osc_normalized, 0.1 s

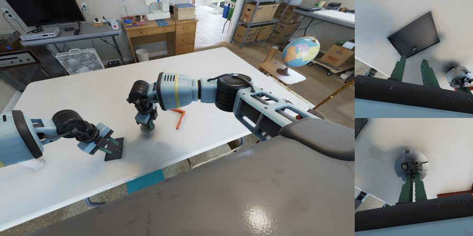R 525 -11 80, 1 1 -100, 80 -60 0, 7. L 474 178 69, -1 -19 -98, 63 -77 14, 34. Base. Head -20 53. Camera 168 -25 577, 56 -21 -80, -34 -94 0

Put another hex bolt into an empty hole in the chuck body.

[0.001, -0.001, -0.010, 0.000, 0.000, 0.000, 0.99, 0.000, 0.000, 0.000, 0.000, 0.000, 0.000, 0.39, 0.000, 0.000, 0.000, 0.000, 0.000]
